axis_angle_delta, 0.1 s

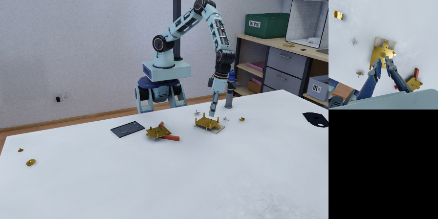R 564 60 88, -3 -15 -99, 87 -50 5, 15. Base. Camera 1588 -572 663, -85 31 -43, 35 94 -1

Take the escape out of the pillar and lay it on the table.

position: 0.0 0.0 -0.2
base: 0.0 0.0 0.0
